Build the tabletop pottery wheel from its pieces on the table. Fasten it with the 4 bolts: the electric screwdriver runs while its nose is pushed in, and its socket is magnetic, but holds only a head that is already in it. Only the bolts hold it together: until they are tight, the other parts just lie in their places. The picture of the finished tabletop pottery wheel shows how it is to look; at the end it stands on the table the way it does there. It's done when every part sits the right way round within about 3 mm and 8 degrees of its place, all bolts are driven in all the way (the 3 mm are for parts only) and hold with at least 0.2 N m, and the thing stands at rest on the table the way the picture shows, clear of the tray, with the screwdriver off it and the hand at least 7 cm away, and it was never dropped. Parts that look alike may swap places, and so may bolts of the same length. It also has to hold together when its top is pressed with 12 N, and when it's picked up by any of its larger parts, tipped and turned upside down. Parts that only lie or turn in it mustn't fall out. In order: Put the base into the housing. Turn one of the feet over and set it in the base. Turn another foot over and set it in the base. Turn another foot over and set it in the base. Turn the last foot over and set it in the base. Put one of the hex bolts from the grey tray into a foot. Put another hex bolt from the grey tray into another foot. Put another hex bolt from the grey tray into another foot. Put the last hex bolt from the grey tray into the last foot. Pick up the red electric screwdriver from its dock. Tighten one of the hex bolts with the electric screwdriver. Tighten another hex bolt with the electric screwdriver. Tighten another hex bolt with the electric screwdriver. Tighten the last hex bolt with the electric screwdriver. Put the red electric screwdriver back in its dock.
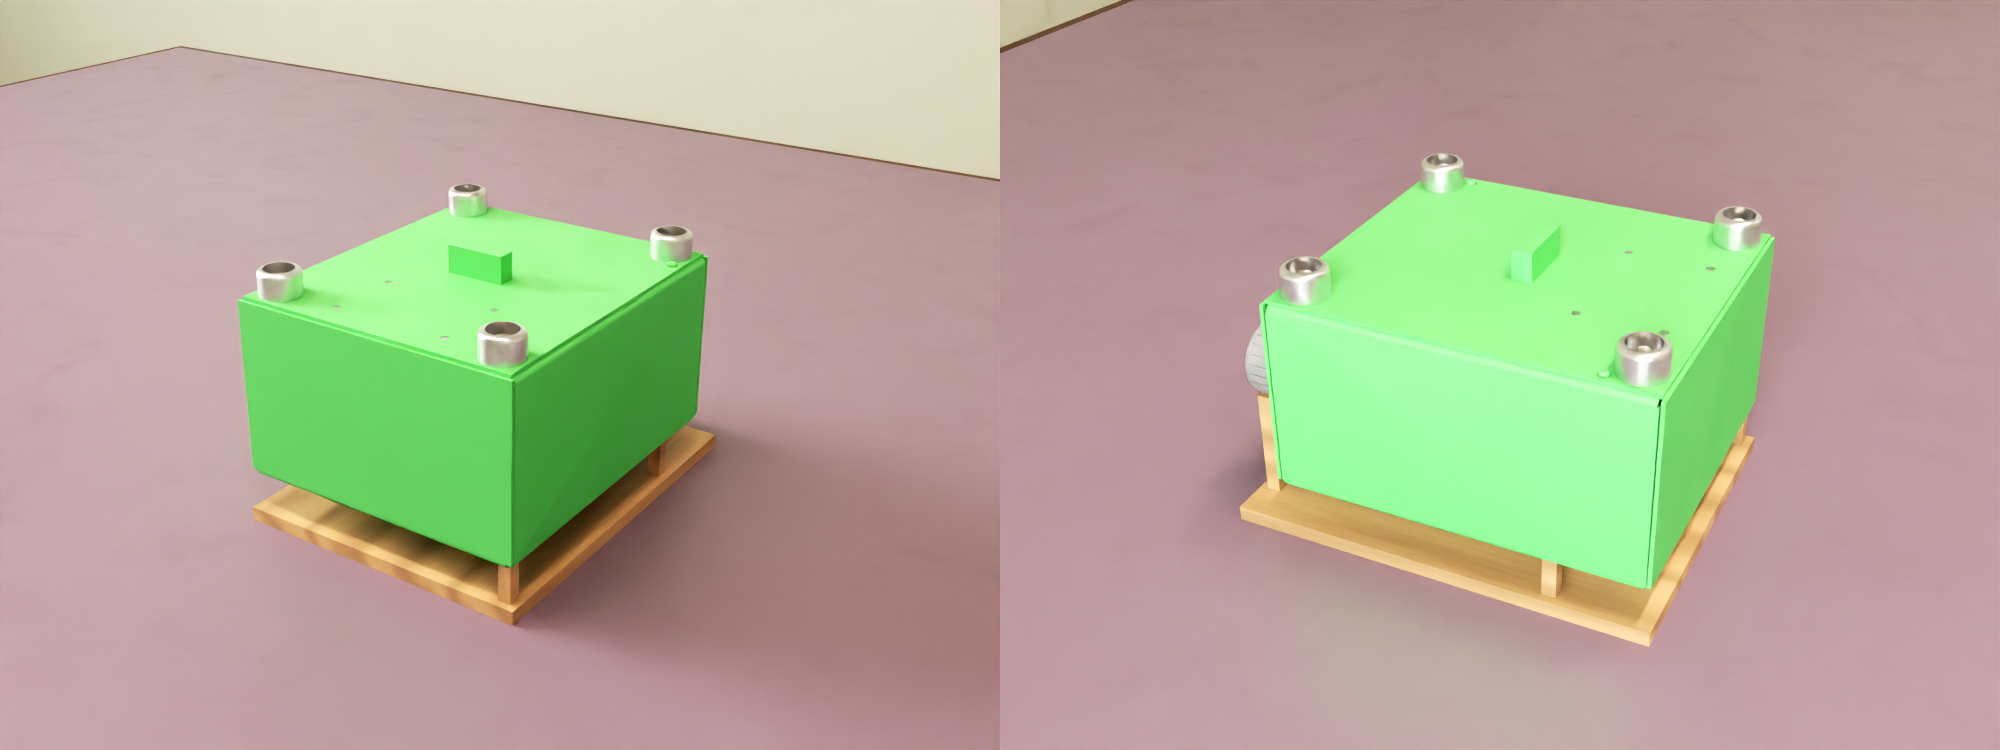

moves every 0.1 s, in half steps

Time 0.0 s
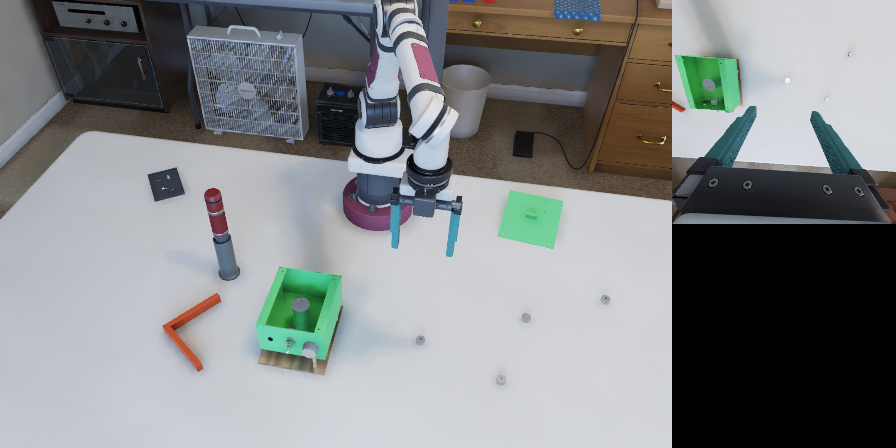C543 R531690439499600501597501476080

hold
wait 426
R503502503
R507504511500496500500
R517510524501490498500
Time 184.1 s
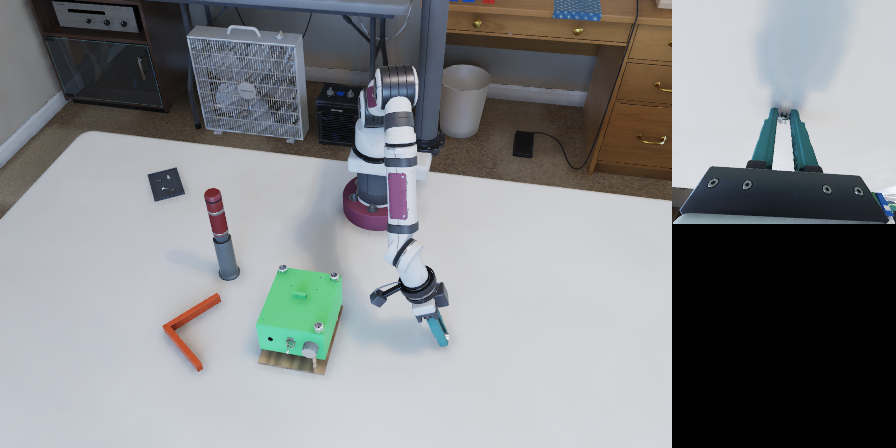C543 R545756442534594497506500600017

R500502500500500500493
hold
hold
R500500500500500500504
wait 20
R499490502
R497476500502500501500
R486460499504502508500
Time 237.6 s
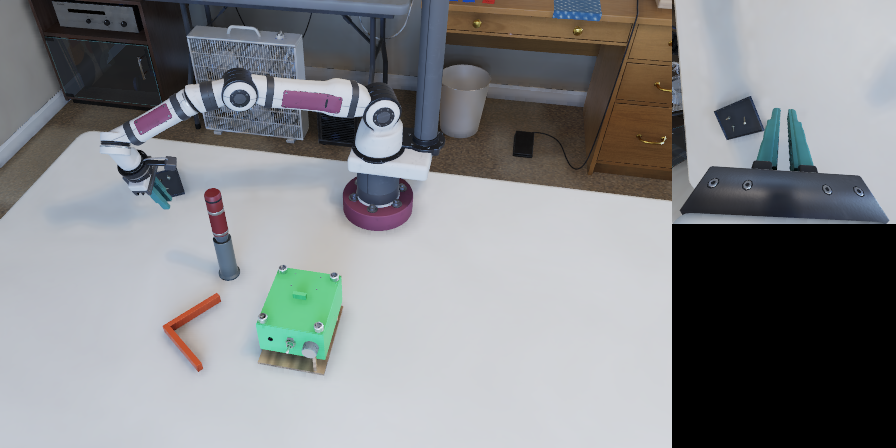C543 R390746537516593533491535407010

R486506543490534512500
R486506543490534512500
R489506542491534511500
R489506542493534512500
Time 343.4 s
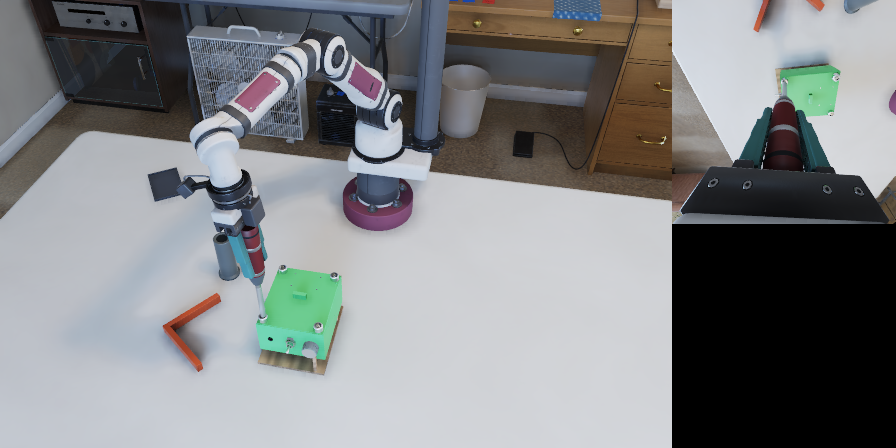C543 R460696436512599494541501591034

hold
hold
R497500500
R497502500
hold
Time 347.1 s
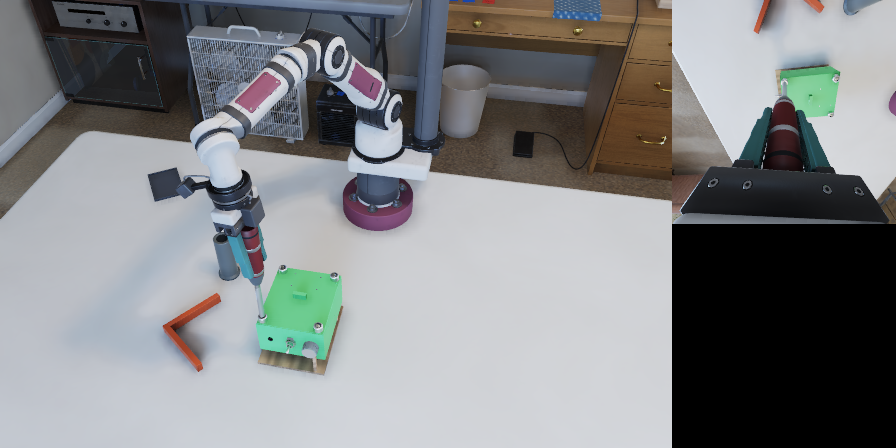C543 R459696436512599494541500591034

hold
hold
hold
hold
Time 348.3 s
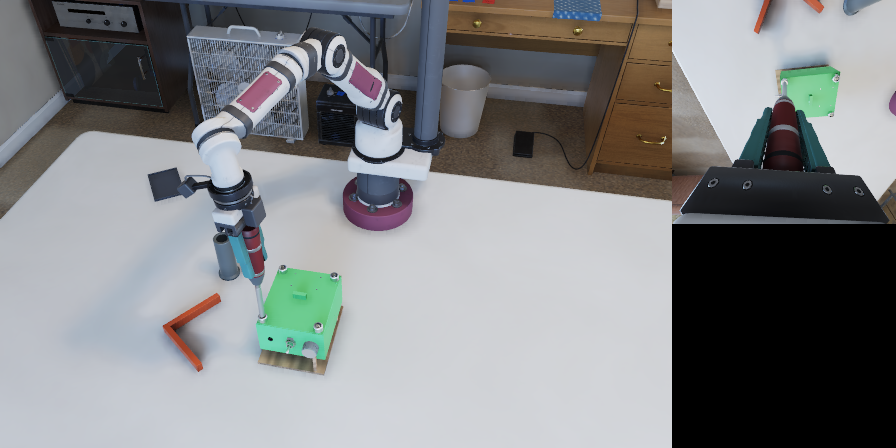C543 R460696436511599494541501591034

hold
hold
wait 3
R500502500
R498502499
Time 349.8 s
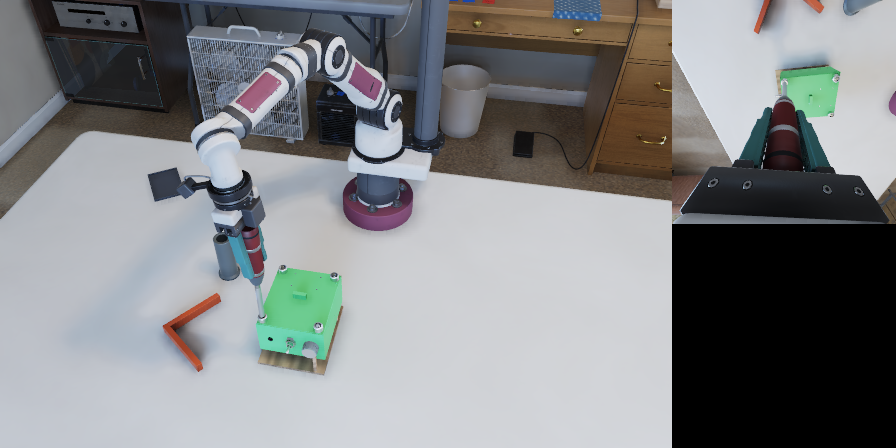C543 R459696436511599494541500591034

hold
hold
hold
hold
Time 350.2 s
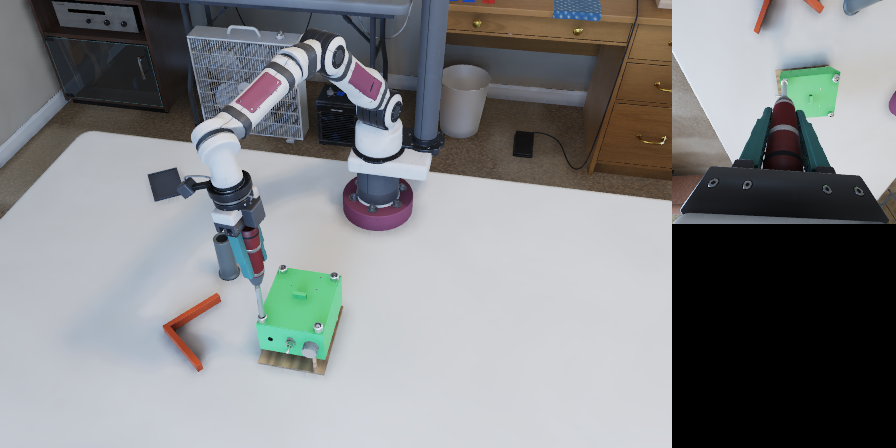C543 R459696436511599494541501591034

hold
hold
R500504500
R503506500
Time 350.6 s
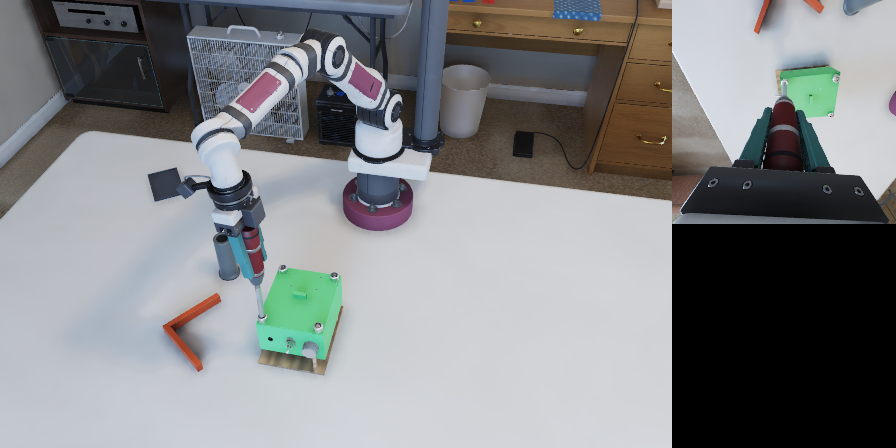C543 R459696436511599494541501591034

R503508500500500500500
hold
R502506501
hold
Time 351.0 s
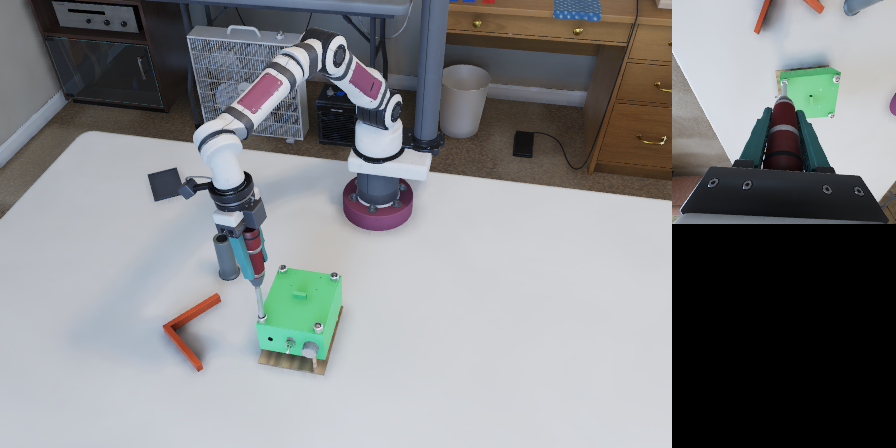C543 R460696436510599494541501591034

hold
R501500498
hold
R502502501
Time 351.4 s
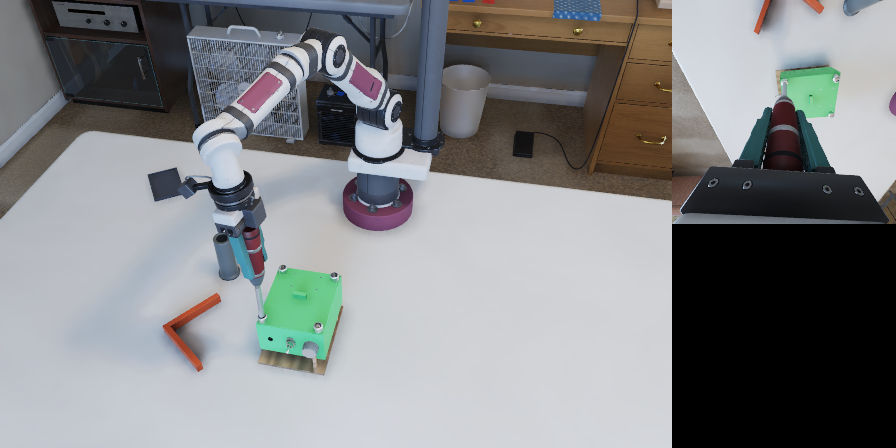C543 R460696436511599495541501591034

hold
hold
hold
hold
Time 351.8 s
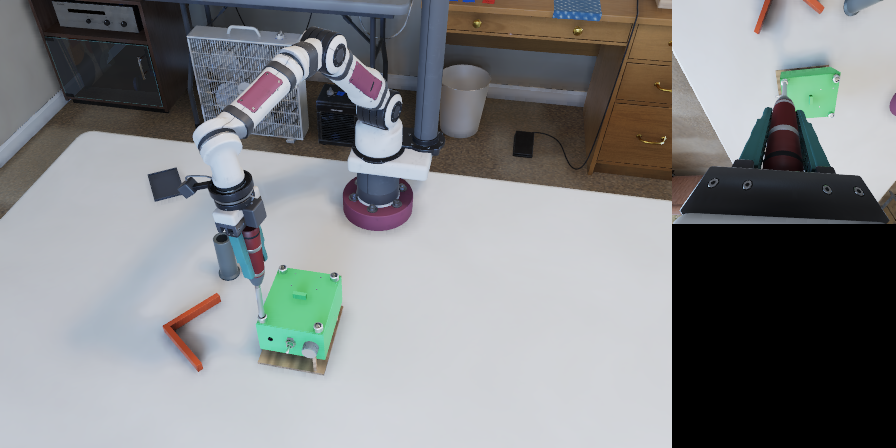C543 R460696436511599494541501591034

hold
hold
hold
hold
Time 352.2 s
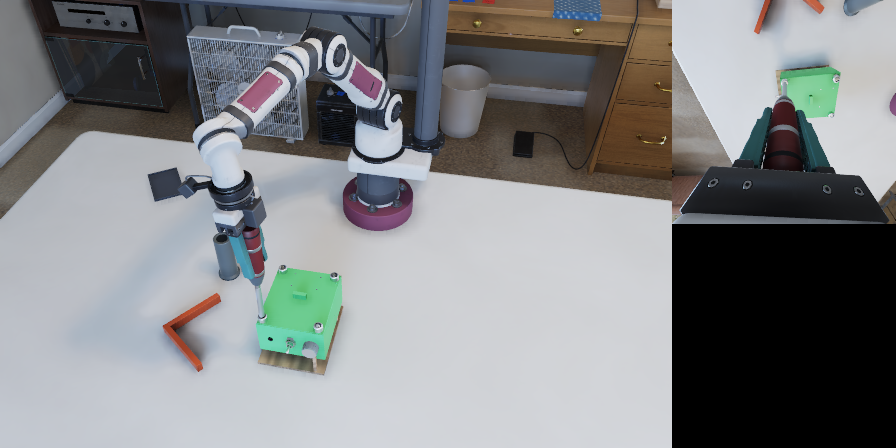C543 R460696436511599494541501591034

hold
hold
hold
hold
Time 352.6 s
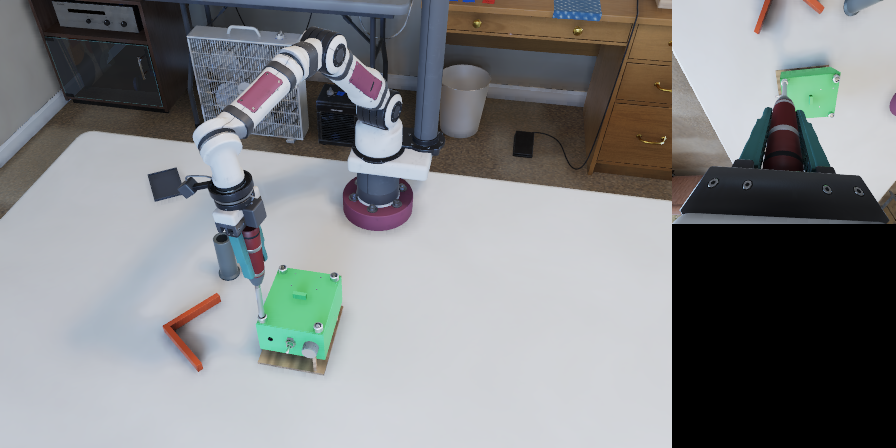C543 R460696436511599494541501591034

hold
R503502500500500500500
R503500500
R504500501
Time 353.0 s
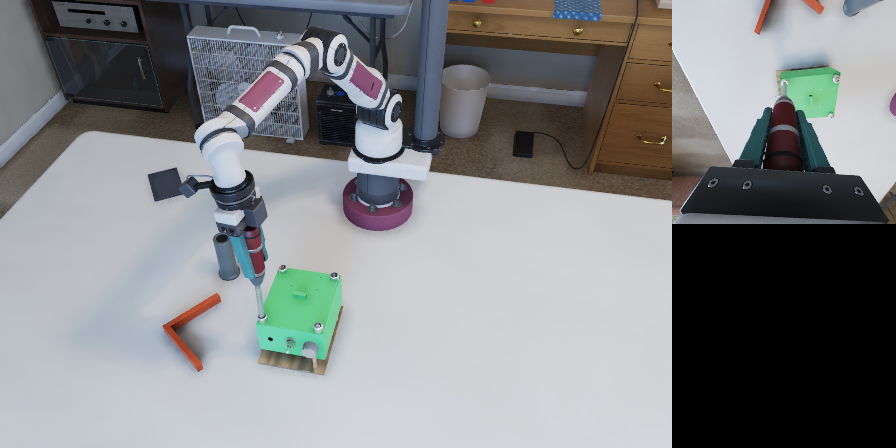C543 R460696436510599494541501591034

R504502501
hold
hold
hold
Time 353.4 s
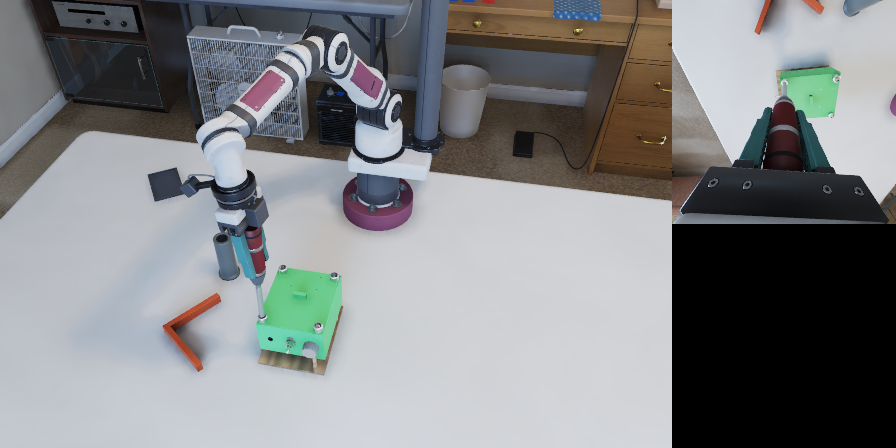C543 R460696436509599494541502591034

hold
hold
hold
R500502500
hold
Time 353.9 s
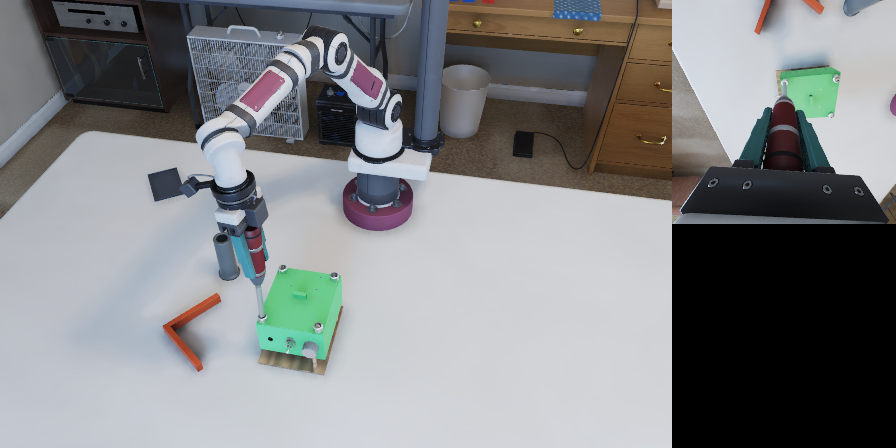C543 R460696436510599494541502591034

hold
hold
hold
hold
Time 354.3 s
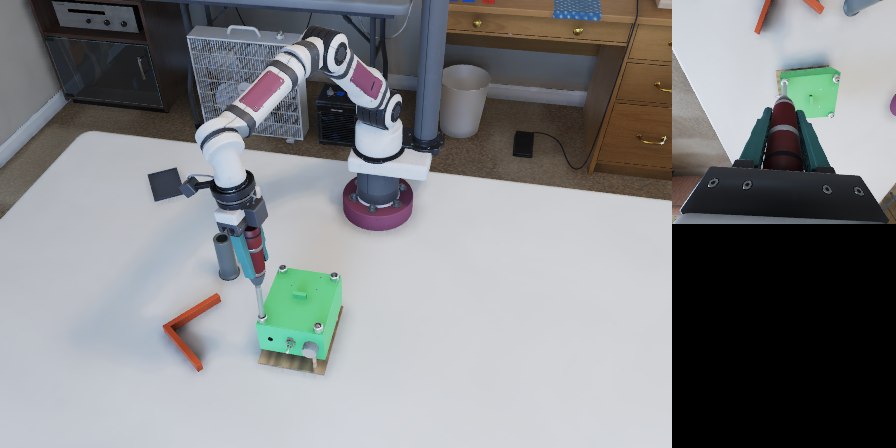C543 R460696436510599494541502591034

hold
hold
hold
hold
hold
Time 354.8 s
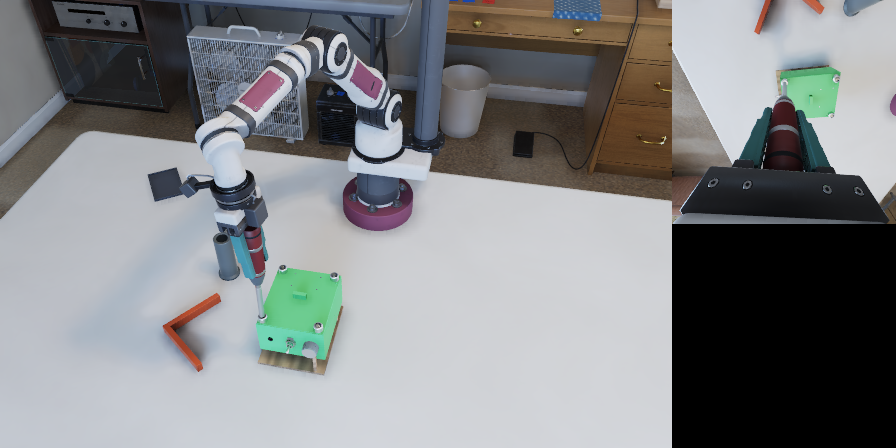C543 R460696436510599494541502591034

hold
hold
hold
hold
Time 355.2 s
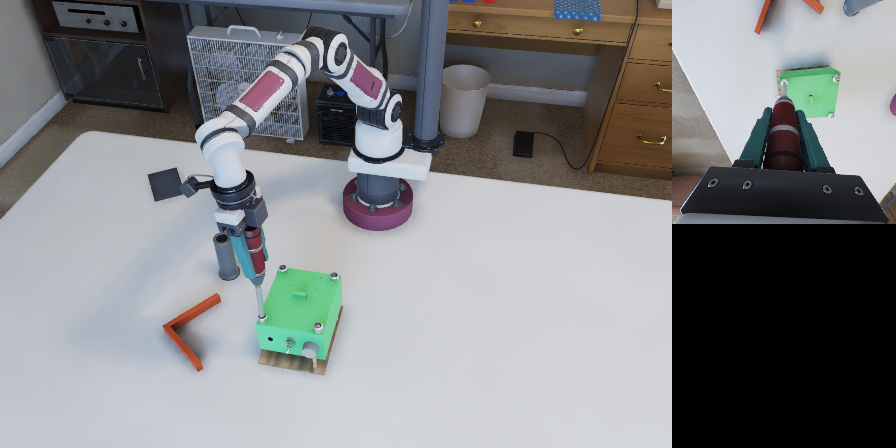C543 R460696436510599494541502591034

hold
R503502500500500500500
hold
R504500501
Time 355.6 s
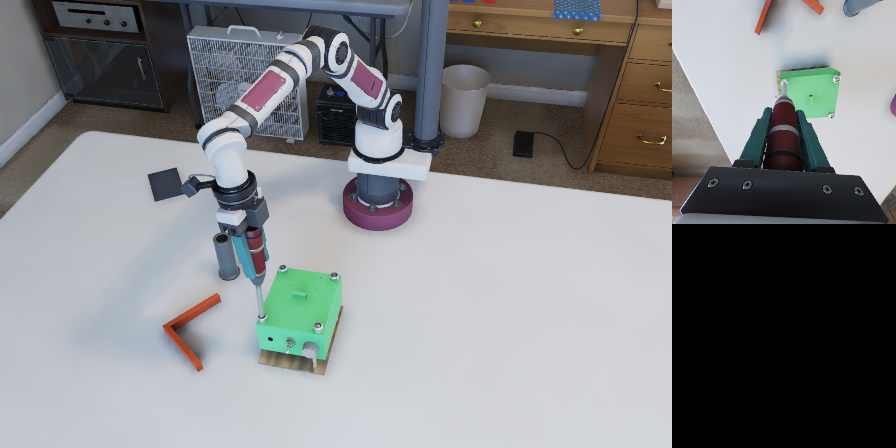C543 R460696436509599494541502591034

R504500501
hold
hold
hold
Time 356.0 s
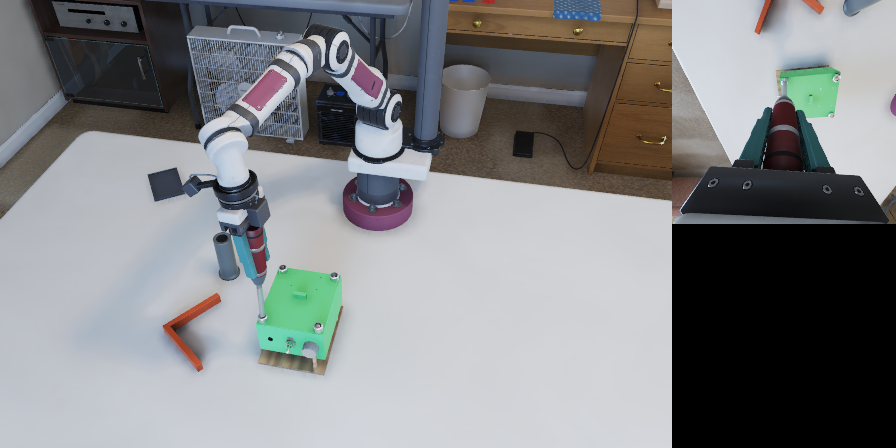C543 R461696436509599494541502591034

hold
hold
hold
R498502499
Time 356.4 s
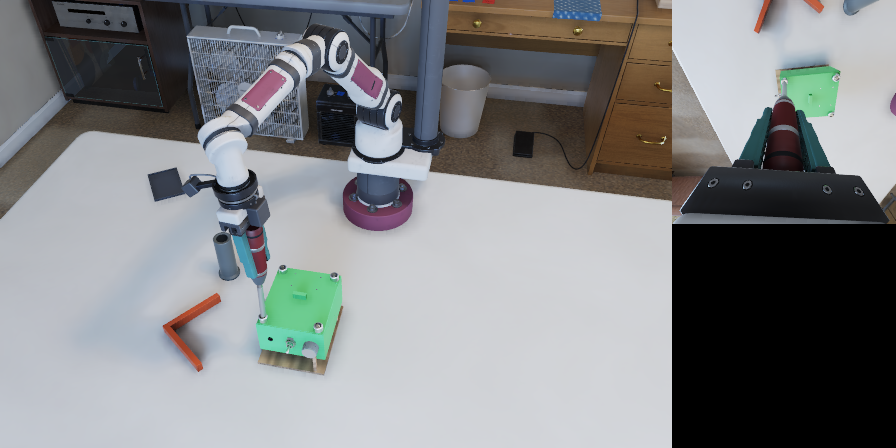C543 R461696436509599494541502591034

R497502500
R497502500
hold
hold
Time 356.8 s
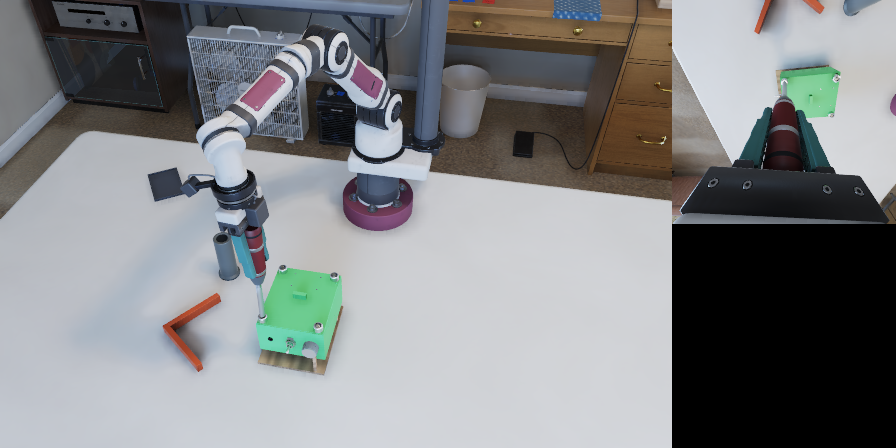C543 R460696436509599494541502591034

hold
hold
hold
hold
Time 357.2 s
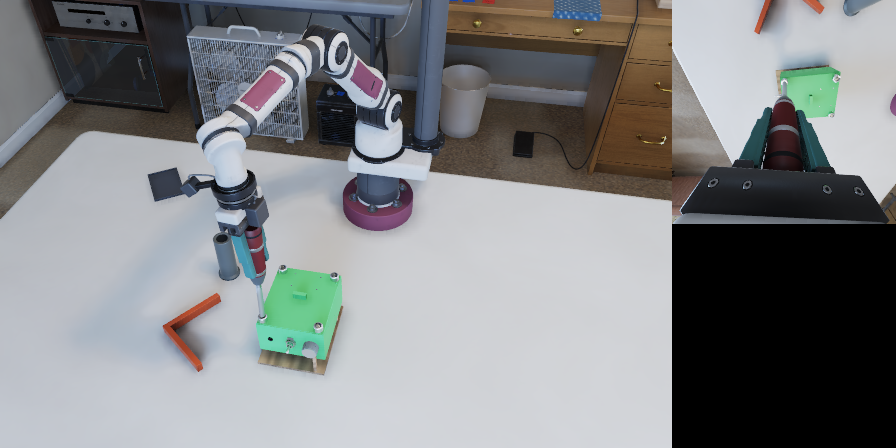C543 R460696436509599494541502591034

hold
hold
hold
hold
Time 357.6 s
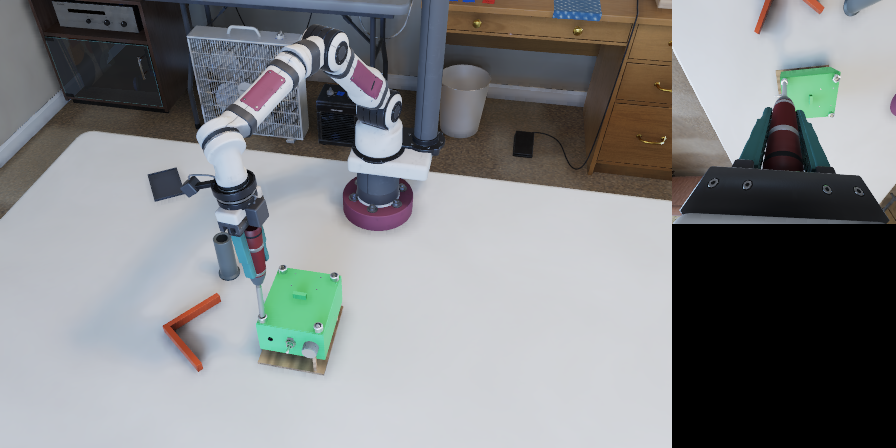C543 R460696436509599494541502591034

hold
hold
hold
hold
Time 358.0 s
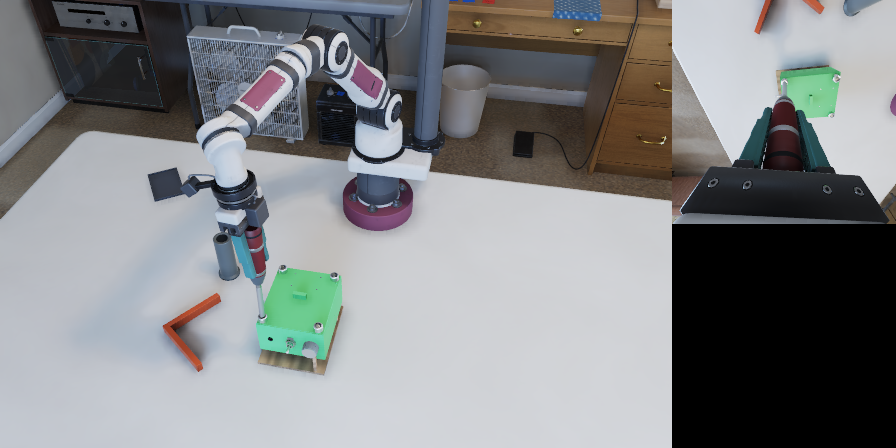C543 R460696436509599494541502591034

R500498500
R500496500500500500500
R500492500
R500490500
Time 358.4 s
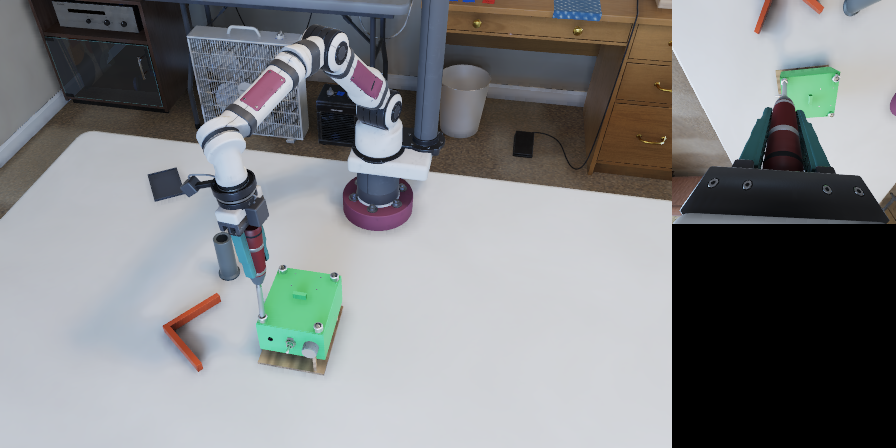C543 R460695436509599494541502591034

R500488500
R500488500
R500490500
R500492500
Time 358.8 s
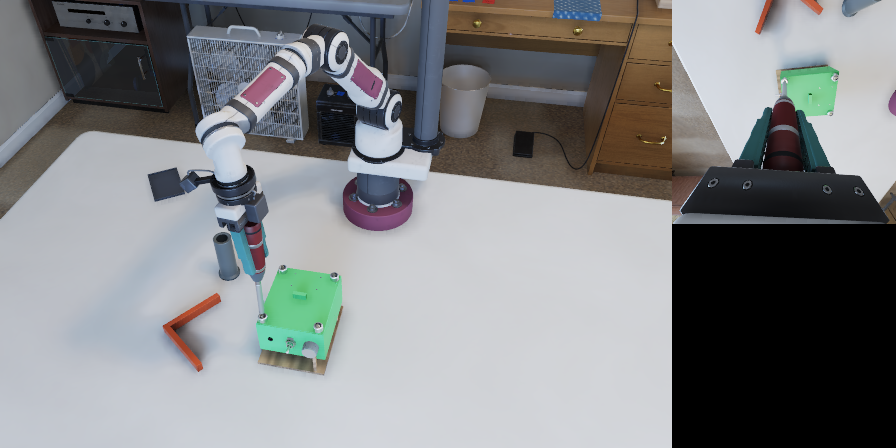C543 R460693436509599494541502591034

hold
R500496500
hold
hold
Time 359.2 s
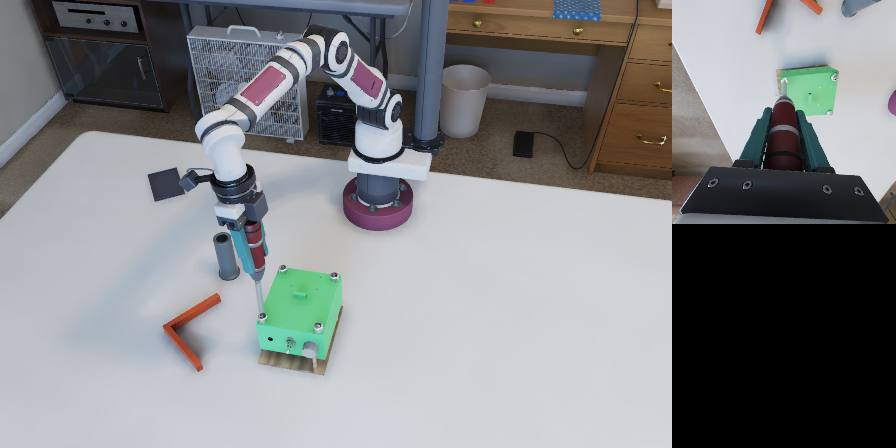C543 R460693436509599494541502591034

hold
hold
hold
hold
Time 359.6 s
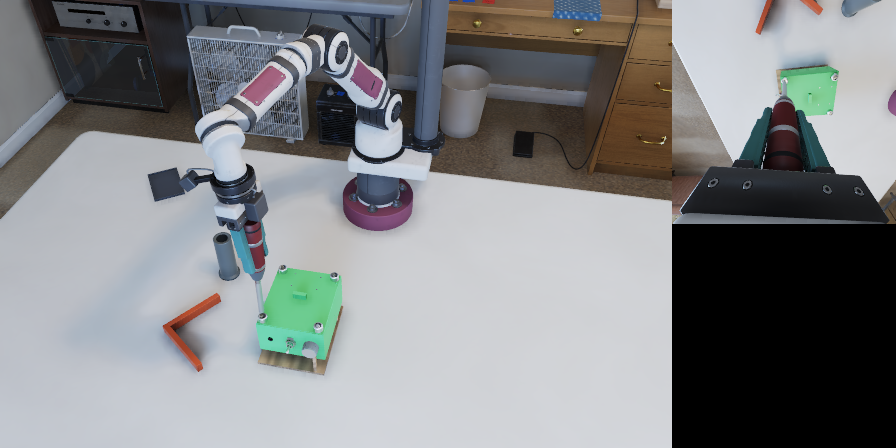C543 R460693436509599494541502591034

hold
hold
hold
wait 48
R499500502
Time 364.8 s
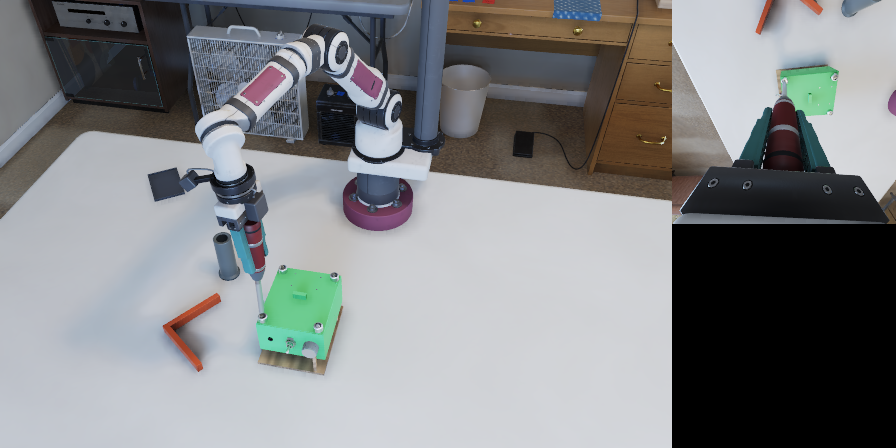C543 R460693436509599494541502591034

R497506500
R496508499
R497508500
R500504500
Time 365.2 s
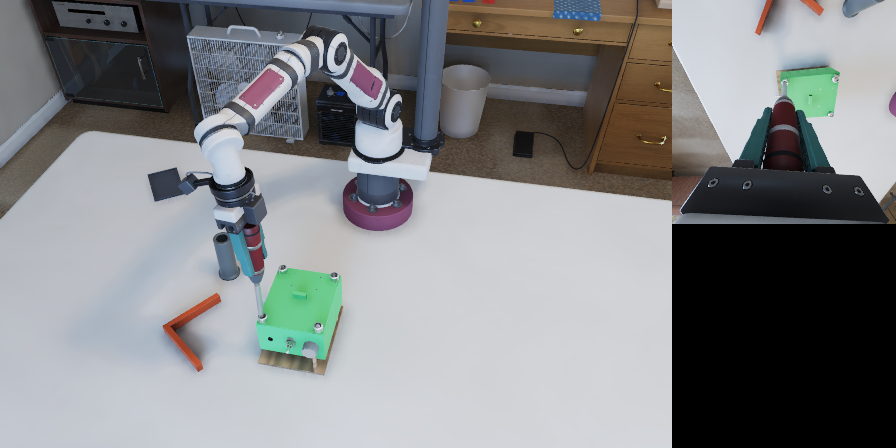C543 R460695436509599494541502591034

R500502500
R500502500
R500504500
R500504500
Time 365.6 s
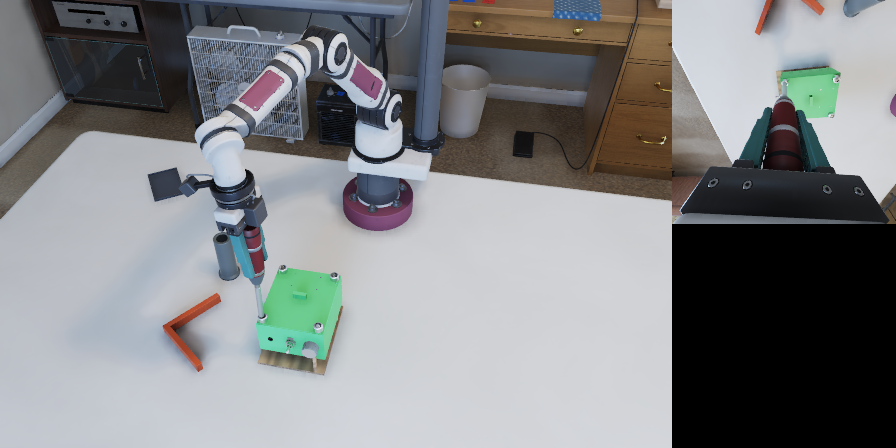C543 R460696436509599494541502591034

R503502500
hold
R503502500
R504502501
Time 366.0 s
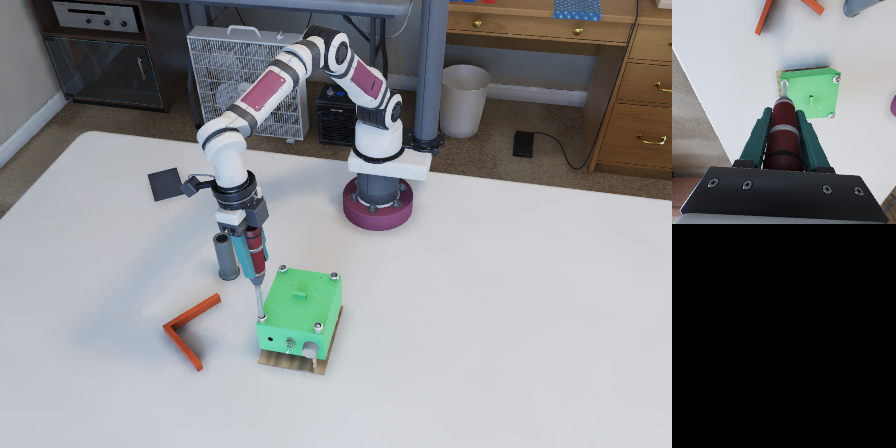C543 R460696436509599494541502591034

R506502499
R506502499
hold
hold
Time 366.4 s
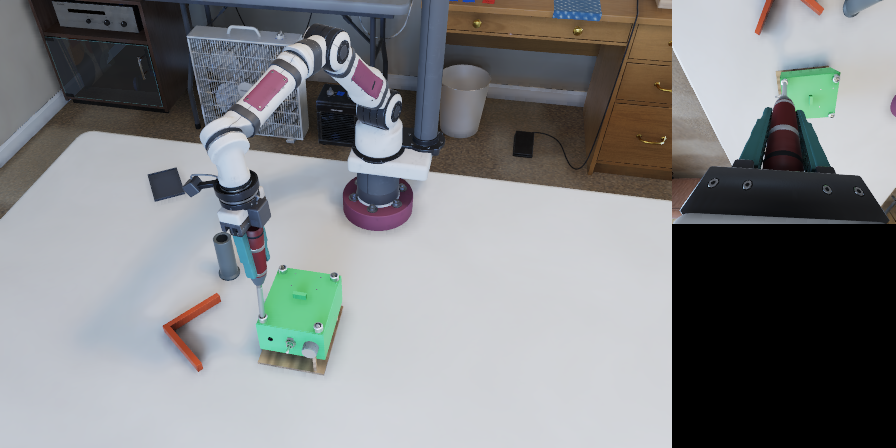C543 R461696436508600494541502591034

hold
R500502500
R497502500
hold
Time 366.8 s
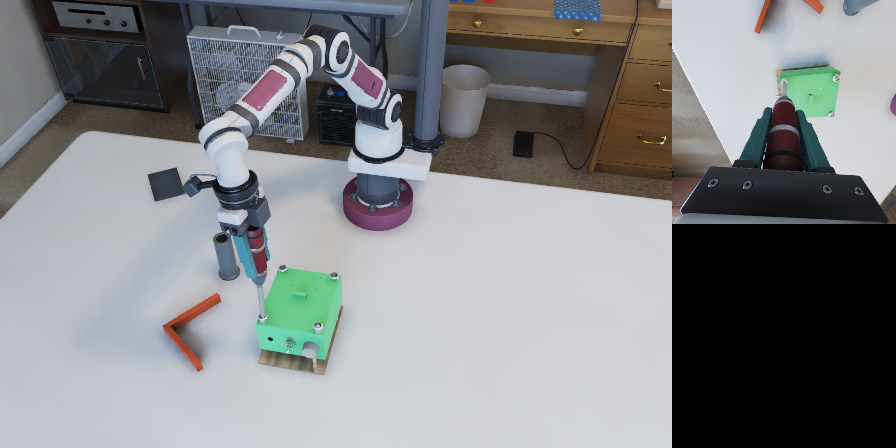C543 R461696436509599494541502591034

R499504502
hold
hold
hold
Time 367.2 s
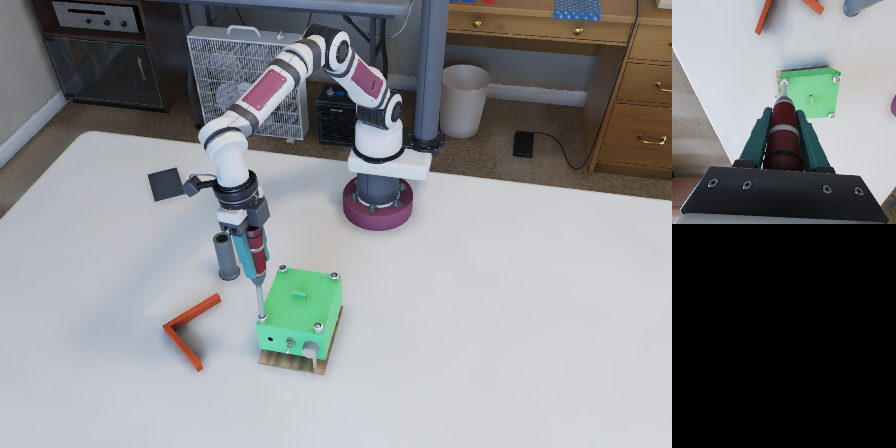C543 R460696436508599494541502591034

hold
hold
hold
hold
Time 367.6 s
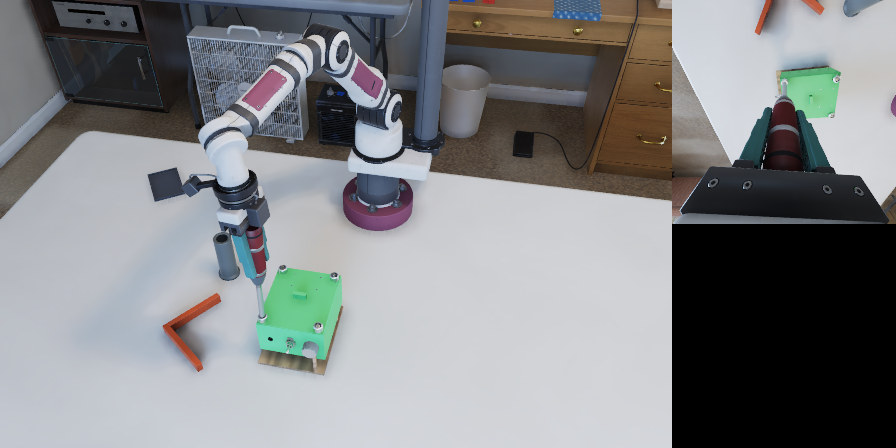C543 R460696436508599494541502591034

hold
hold
hold
hold
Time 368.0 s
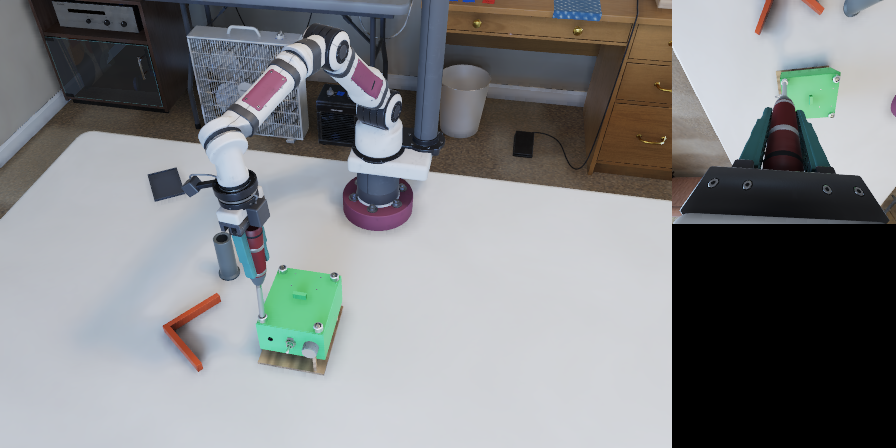C543 R460696436508599494541502591034

hold
hold
hold
hold
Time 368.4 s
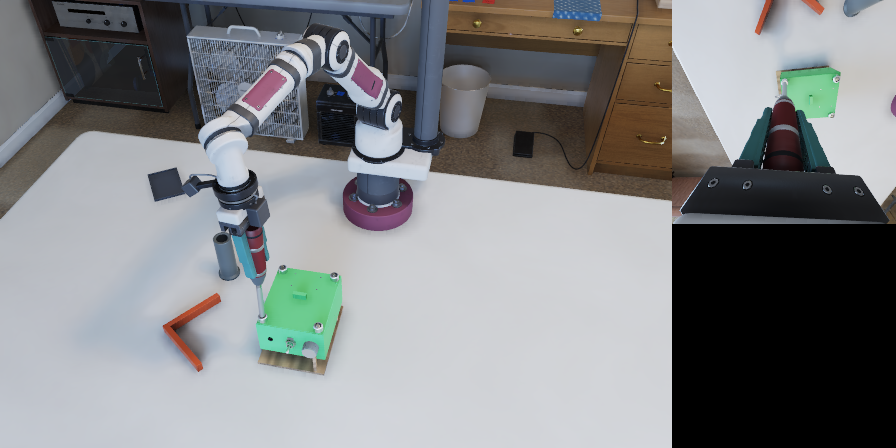C543 R460696436508599494541502591034

R503502500500500500500
hold
R503502500
R503502500
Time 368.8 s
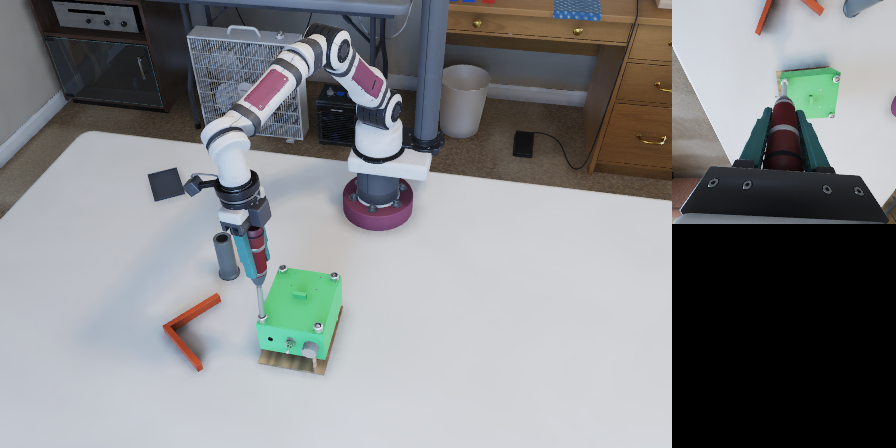C543 R461696436508600494541502591034

hold
hold
hold
hold
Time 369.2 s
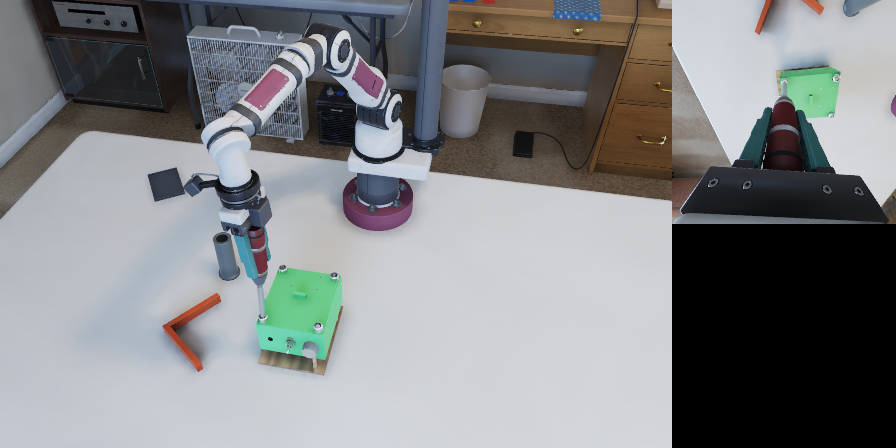C543 R461696436508600494541502591034

hold
hold
R497502500
hold
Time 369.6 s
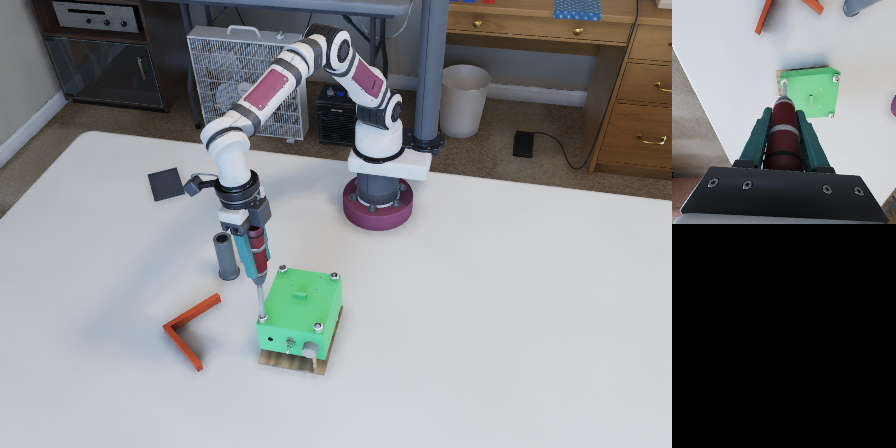C543 R461696436508599494541502591034

hold
hold
hold
hold
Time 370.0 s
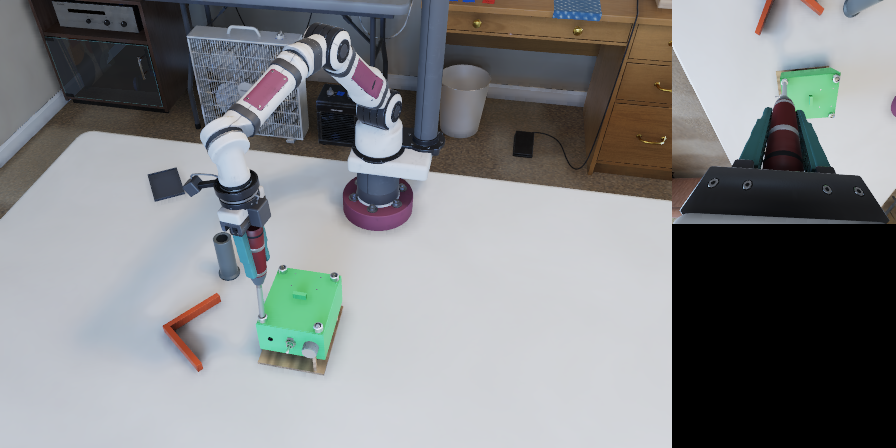C543 R461696436508600494541502591034

hold
hold
hold
hold
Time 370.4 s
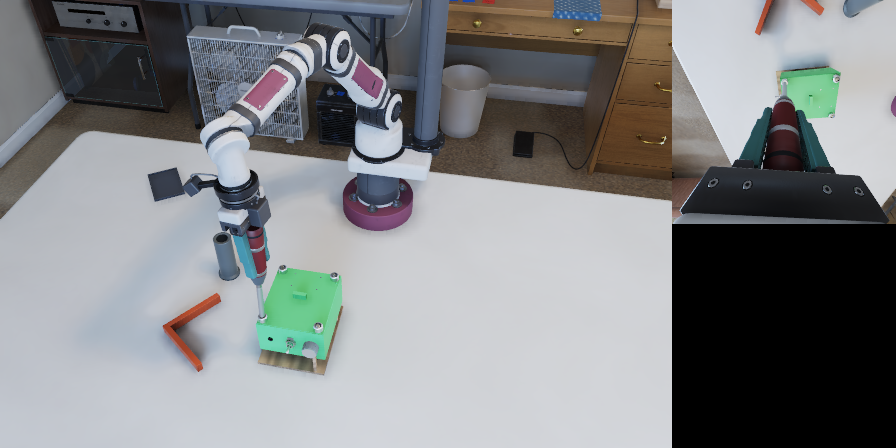C543 R461696436508600494541502591034

hold
hold
hold
hold
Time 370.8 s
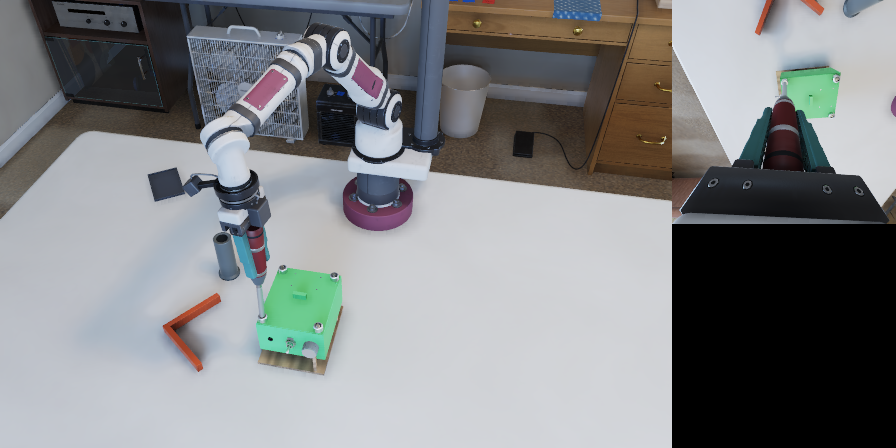C543 R461696436508600494541502591034

hold
hold
hold
hold
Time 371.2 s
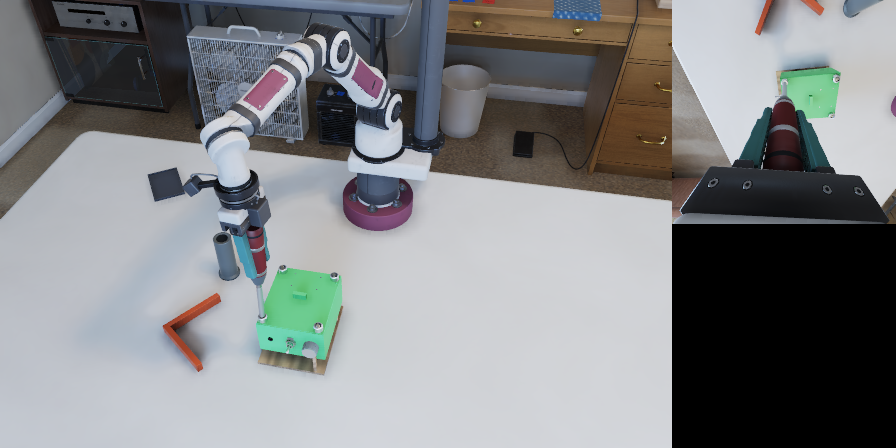C543 R461696436508600494541502591034

hold
R503500500500500500500
R504500501
R504500501
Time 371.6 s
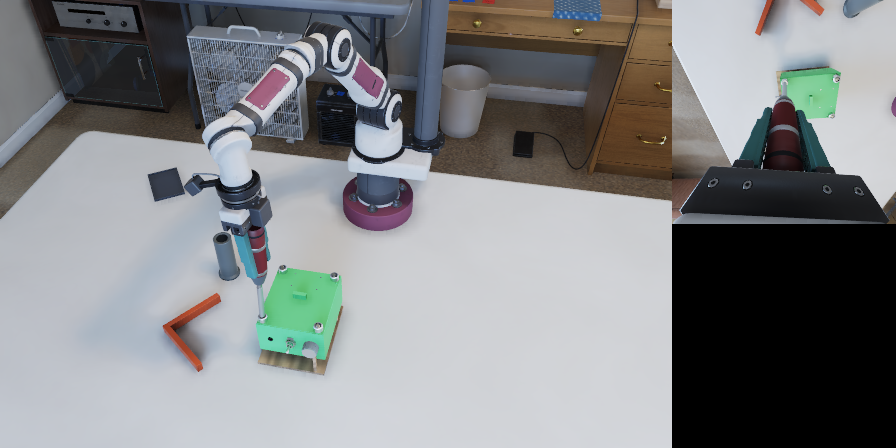C543 R461696436507600494541503591034

hold
hold
hold
hold
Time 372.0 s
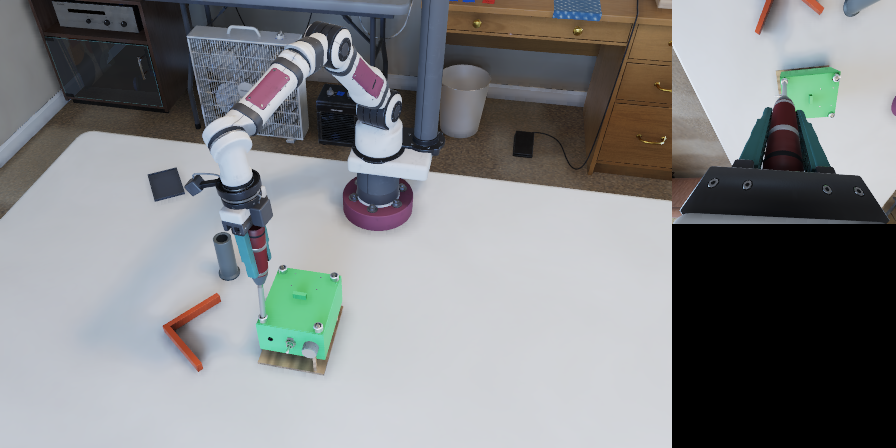C543 R461696436507600494541503591034

hold
hold
hold
R497502500
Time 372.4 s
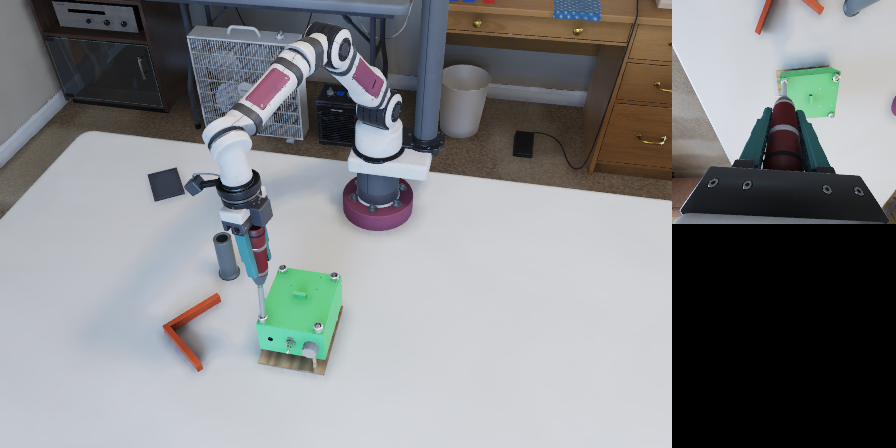C543 R461696436507600494541503591034

hold
R500502500
hold
hold
